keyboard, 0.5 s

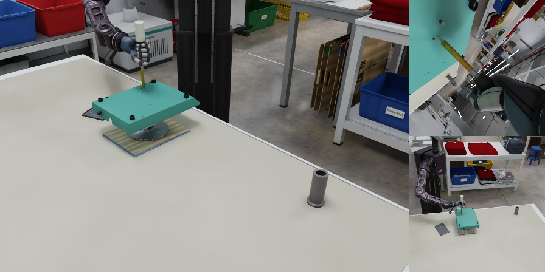R -186 445 1200, 30 8 -95, 94 14 31, 0, tips 30 54 86, 17 31 58, 5 29 58, -8 26 55, -18 24 53. Base. Camera 705, 0 51 86, 100 -1 0

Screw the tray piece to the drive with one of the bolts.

> d1 f2 s1
